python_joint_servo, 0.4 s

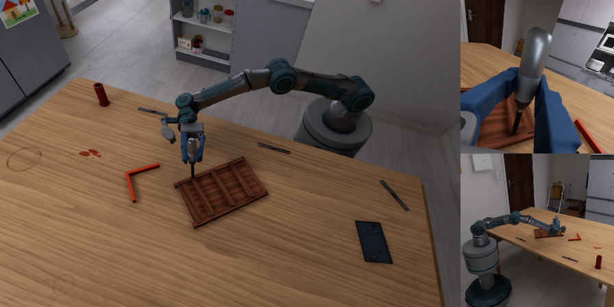R joints 60 67 46 89 83 67, 636 -549 164, 91 41 -6, 41 -91 0, 29. Torso joints 11. Base. Camera 1111 -303 887, -60 -13 -79, -32 94 9
arm.servo_j([1.042, 1.174, 0.810, 1.553, 1.441, 1.162])
arm.gripper.move(0.029)
torso.move(0.011)
base.move(0.000, 0.000, 0.000)

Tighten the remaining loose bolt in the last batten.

arm.servo_j([1.042, 1.180, 0.807, 1.549, 1.440, 1.160])
arm.gripper.move(0.000)
